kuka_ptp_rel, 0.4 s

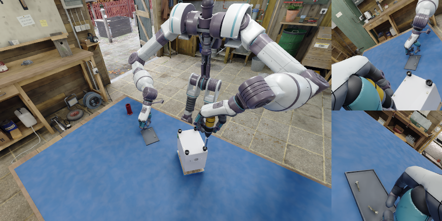R joints 38 48 -66 113 12 -61 63, 557 -147 29, 4 0 -100, 99 13 4, 0, tips 24 44 133, 27 73 135, 8 54 93. L joints 47 60 -30 103 95 -78 -41, 609 327 339, 1 -3 -100, -35 94 -3, 26, tips 22 -33 153, 33 -77 154, 9 -81 154. Torso joints 566. Base. Camera 1087 481 843, -60 -49 -64, -60 80 -5

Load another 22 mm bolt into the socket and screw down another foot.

R: GRIP(0.6)
L: PTP_REL {A1 -0.27, A2 -0.18, A3 -0.13, A4 -0.20, A5 -0.24, A6 0.28, A7 -0.26}
L: GRIP(11.5)
